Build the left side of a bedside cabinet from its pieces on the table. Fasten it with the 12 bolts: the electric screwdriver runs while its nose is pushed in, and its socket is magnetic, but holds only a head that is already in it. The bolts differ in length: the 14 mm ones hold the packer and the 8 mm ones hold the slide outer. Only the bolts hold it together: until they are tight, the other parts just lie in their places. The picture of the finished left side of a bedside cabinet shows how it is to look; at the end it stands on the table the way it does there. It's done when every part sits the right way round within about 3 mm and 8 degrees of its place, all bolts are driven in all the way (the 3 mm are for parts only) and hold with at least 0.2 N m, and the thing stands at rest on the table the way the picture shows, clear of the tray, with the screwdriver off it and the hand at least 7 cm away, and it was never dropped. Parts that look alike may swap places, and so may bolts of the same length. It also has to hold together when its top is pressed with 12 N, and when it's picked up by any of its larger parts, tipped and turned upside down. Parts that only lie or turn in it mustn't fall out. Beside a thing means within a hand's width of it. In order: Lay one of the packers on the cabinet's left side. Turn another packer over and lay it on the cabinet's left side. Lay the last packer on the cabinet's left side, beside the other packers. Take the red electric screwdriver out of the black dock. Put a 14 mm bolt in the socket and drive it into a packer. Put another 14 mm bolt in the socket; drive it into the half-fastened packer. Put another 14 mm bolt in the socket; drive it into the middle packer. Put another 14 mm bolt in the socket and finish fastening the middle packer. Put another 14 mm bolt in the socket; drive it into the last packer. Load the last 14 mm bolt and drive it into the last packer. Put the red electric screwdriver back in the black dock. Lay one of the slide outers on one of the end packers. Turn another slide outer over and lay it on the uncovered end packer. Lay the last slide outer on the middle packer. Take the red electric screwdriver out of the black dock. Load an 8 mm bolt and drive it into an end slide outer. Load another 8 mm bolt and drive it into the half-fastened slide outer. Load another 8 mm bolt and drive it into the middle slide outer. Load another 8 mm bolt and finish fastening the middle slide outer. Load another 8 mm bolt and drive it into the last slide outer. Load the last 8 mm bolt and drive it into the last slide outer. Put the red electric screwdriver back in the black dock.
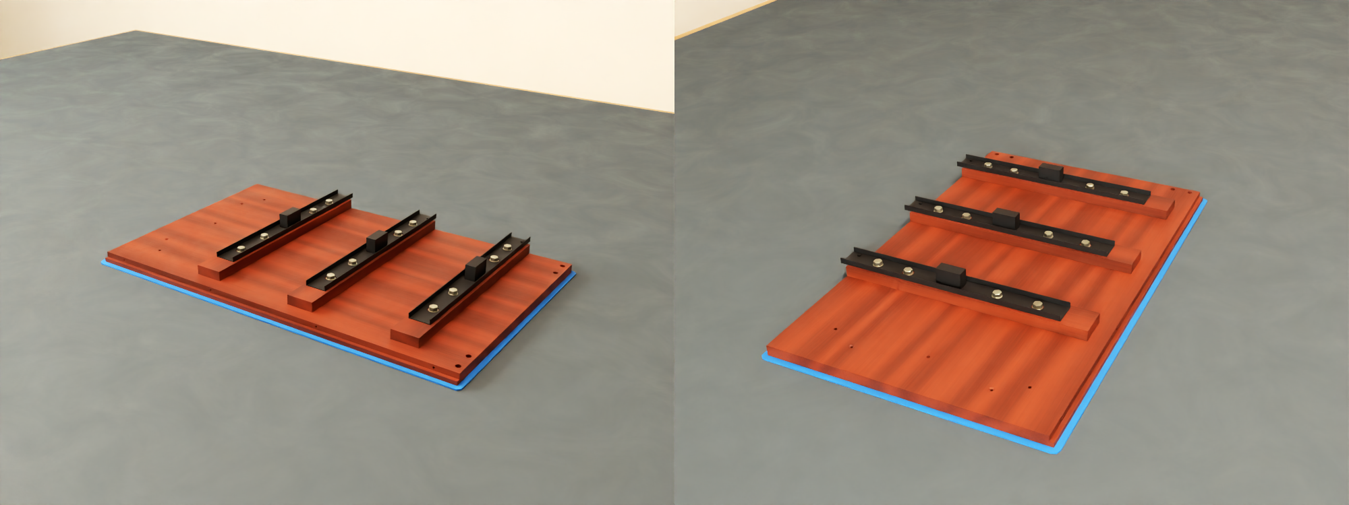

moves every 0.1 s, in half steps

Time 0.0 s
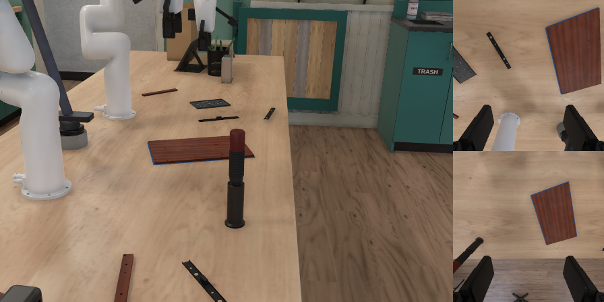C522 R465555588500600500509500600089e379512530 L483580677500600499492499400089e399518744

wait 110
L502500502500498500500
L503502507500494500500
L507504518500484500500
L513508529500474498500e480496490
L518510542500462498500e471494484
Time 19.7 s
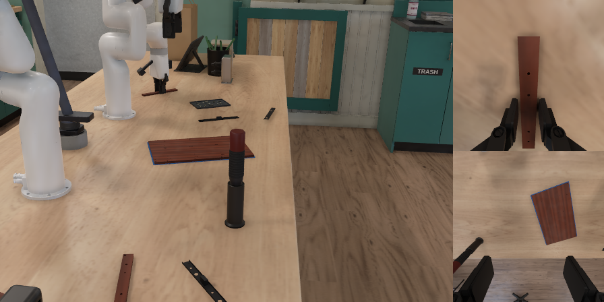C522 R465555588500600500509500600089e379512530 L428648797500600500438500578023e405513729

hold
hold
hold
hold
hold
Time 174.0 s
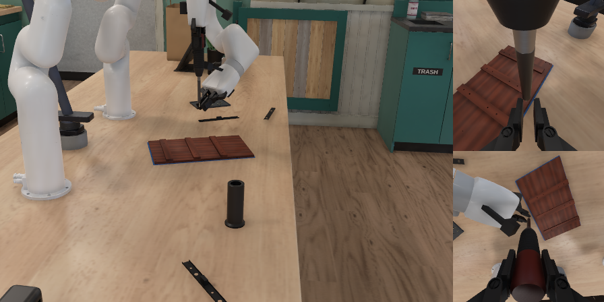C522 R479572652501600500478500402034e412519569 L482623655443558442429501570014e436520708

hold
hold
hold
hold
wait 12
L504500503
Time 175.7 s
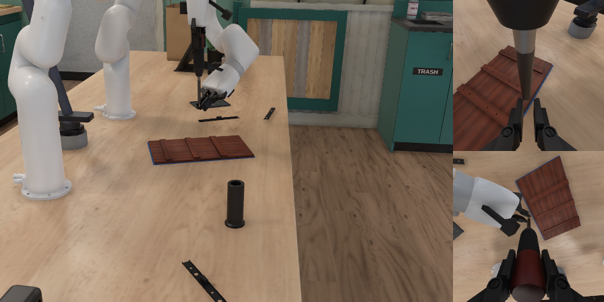C522 R479572652501600500478500402034e412519569 L482623655443558442429501570014e436520708

L508500510
R498496500 L518500520
R495496497 L528502532500502498500
R493494495 L532502545495506493495
R495494495 L529504559489514484500
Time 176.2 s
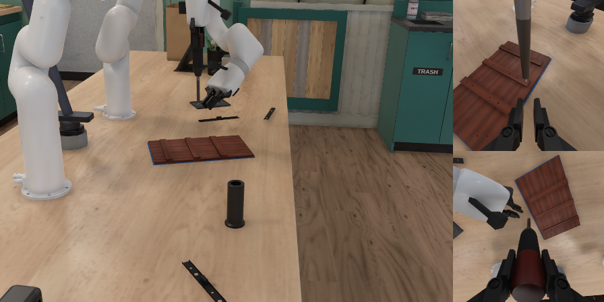C522 R478571651501600500478500402034e411518569 L487623661443559442430503572013e439522709

R497496493 L519504567481524472500
R498500487 L503506574473534462500
R504504478 L493508584466542454500
R515510466 L487510583465546452500
R529522449 L485510583466550448500
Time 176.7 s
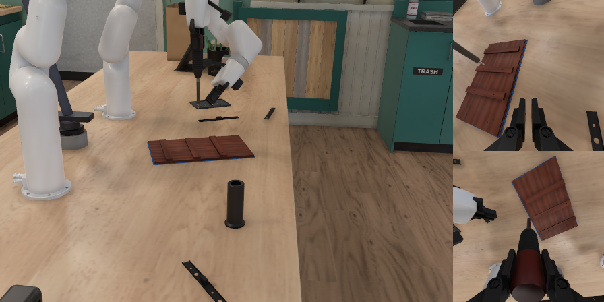C522 R479572647502600500478500402034e409517566 L488625681447564444463542583008e436520715

R540532433 L487510583467548451500
R548536422 L489508585467552449500
R550540422 L487508583469552451500
R550540422 L488506579469554451500
R549538426 L488508581471554453500
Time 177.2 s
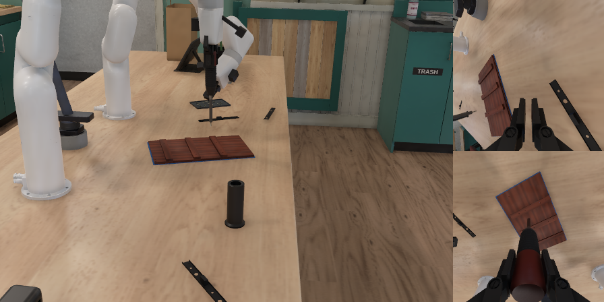C522 R491582628501600500478500402034e407515561 L485627703453571448525568569008e431518719

R543534439 L488506581471556453500
R531532455 L487508585473556454500
R518530469 L487510585473556454500
R507520483 L490508582475556454500
R503510496 L489508584475560454500
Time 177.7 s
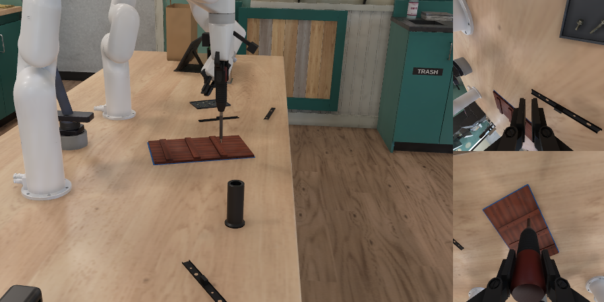C522 R498591617501600500478500402034e409515559 L482629724459577451577558526008e428517724

R500504500 L487508583476560456500
L485508585476562456500
L485508585478562455500
L487510577480560459500
L488508571483554464500
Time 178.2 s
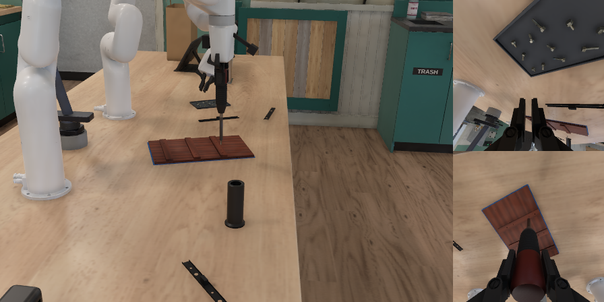C522 R498591617501600500478500402034e409515559 L478631745465583456592523469008e426517728

L490506559486544471500
L494502540490532480500
L497502524494520489500
hold
hold
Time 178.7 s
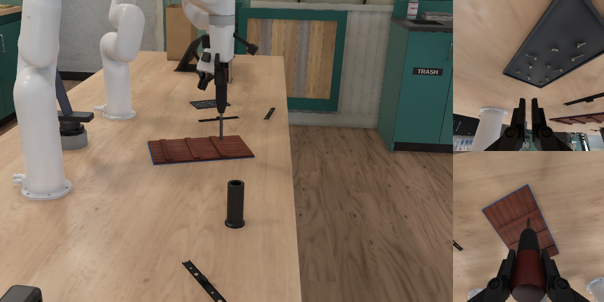C522 R498591617501600500478500402034e409515559 L476632755468585457584504446008e426518731

hold
hold
L500500500
hold
hold
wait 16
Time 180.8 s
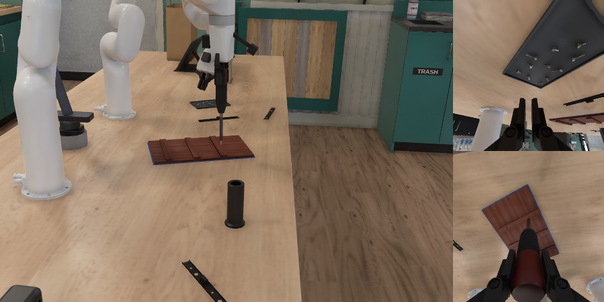C522 R498591617501600500478500402034e409515559 L476632755468585458584505446008e426518731

hold
hold
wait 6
R500500500
R500506500
R498510498
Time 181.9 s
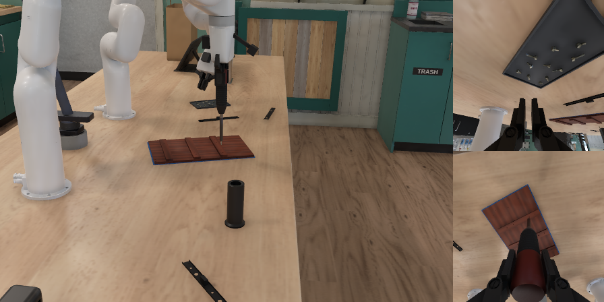C522 R498592617501600500478500402034e409515559 L476632755468585458584505446008e426518731

R498512498
R500510498
R500510498
R498510500
R500508500
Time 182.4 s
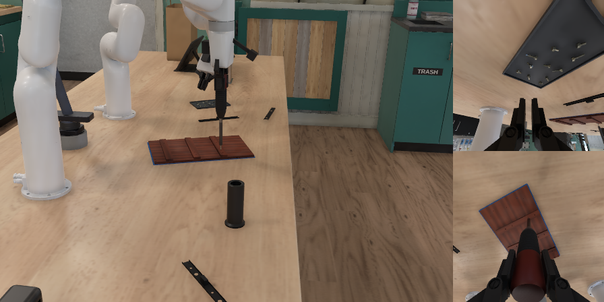C522 R498596617501600500478500402034e409515559 L476632755468585458584505446008e426518731

R500506500
R500508500
R500506500
R498506500
R498504500
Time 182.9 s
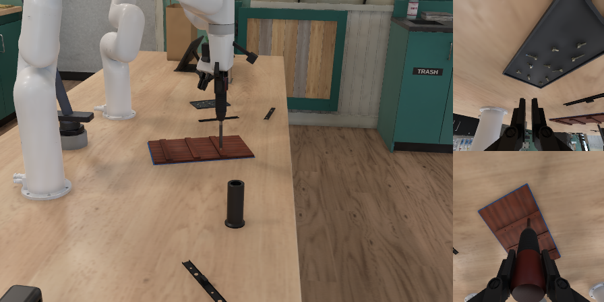C522 R498598617502600500478500402034e409515559 L476632755468585458584505446008e426518731

R498504500
R500502500
R500502500
hold
R498502500
hold
R498502500500500502500
hold
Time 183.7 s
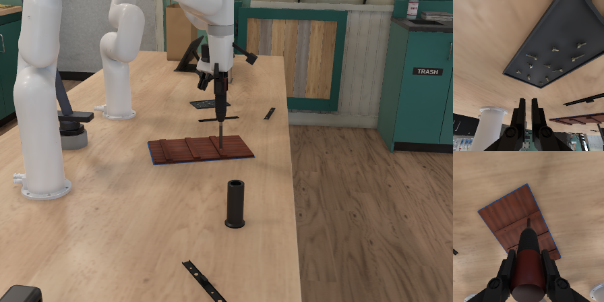C522 R498598617502600500478500402034e409515559 L476632755468585458584505446008e426518731

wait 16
R500504500
R500506500
hold
R498506500
R498508500
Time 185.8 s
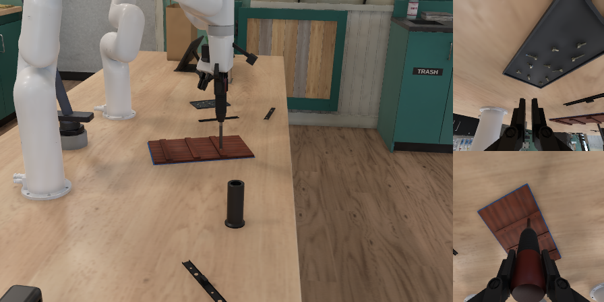C522 R498599617502600500478500402034e409515559 L476632755468585458584505446008e426518731

hold
R500508500
hold
R498510500
hold
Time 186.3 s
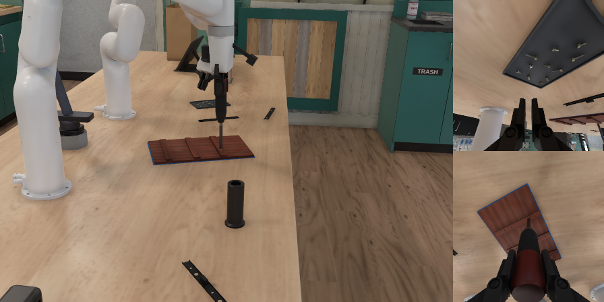C522 R498599617502600500478500402034e409515559 L476632755468585458584505446008e426518731

hold
hold
R500510500
hold
hold
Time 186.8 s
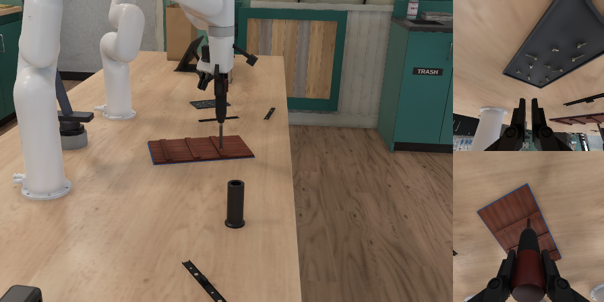C522 R498599617502600500478500402034e410515559 L476632755468585458584505446008e426518731

hold
R498510500
hold
hold
hold
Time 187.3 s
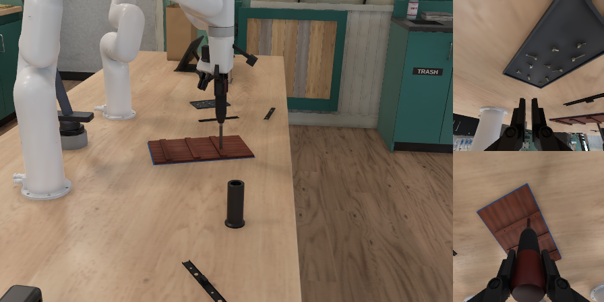C522 R498599617502600500478500402034e410515559 L476632755468585458584505446008e426518731

hold
R498510498
hold
hold
hold
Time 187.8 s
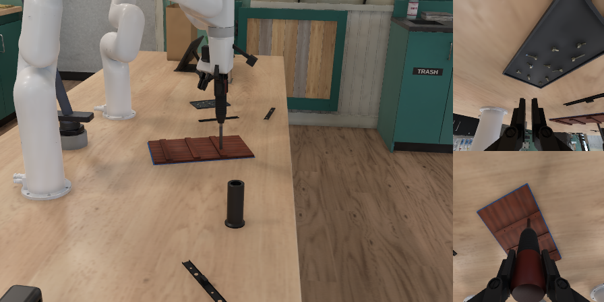C522 R498599617502600500478500402034e409515559 L476632755468585458584505446008e426518731

R498510500
hold
hold
R498510500
hold
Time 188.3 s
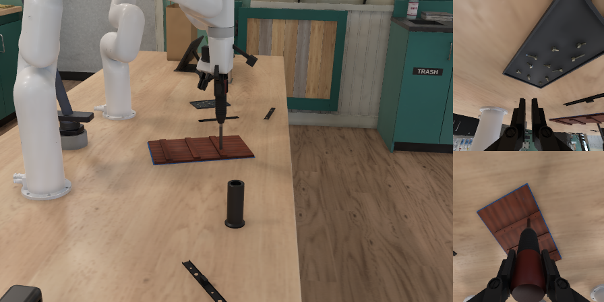C522 R498600617502600500478500402034e410515559 L476632755468585458584505446008e426518731

hold
R498512500
hold
R498510500
hold
